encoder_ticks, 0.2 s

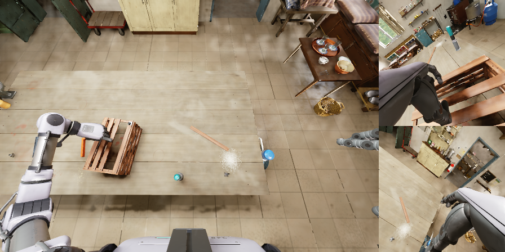R joints 65 93 135 -68 107 -133, 218 -313 630, 1 0 -100, 100 0 1, 96, tips 15 -12 123, 26 105 124, 5 106 125, -16 106 122, -40 102 103. L joints 7 53 93 90 -97 -80, 392 458 201, -4 2 -100, -2 100 2, 24, tips 16 -19 108, 23 -73 109, 5 -43 74, -11 -40 66, -27 -38 59. Torso joints 702. Base. Head 0 69. Camera 216 0 869, 36 0 -93, 0 -100 0
2783,3108,3582,1277,3266,540,96,15,-12,123,26,105,124,5,106,125,-16,106,122,-40,102,103,2130,2652,3106,3072,946,1135,24,16,-19,108,23,-73,109,5,-43,74,-11,-40,66,-27,-38,59,702,0,0,2048,2048,2831

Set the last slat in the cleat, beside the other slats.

2789,3101,3582,1277,3276,542,96,15,-12,123,26,105,124,5,106,125,-16,106,122,-40,102,103,2126,2653,3109,3073,949,1136,24,16,-19,108,24,-73,109,5,-44,74,-12,-40,66,-27,-38,59,702,-4,-2,2041,2047,2831
